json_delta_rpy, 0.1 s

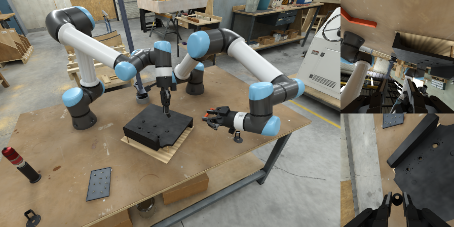R 466 7 237, 40 -18 -90, -90 12 -42, 22. L 563 191 192, -88 -33 -34, 43 -86 -28, 40. Camera 1076 -218 724, -72 29 -63, 41 91 -5

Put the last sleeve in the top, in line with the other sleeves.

{"right": {"position": {"x": 0.0, "y": 0.1, "z": 0.0}, "grip": 0.00}, "left": {"position": {"x": 2.1, "y": 6.1, "z": -3.4}, "rotation": {"roll": 3.9, "pitch": -0.3, "yaw": 0.7}}}
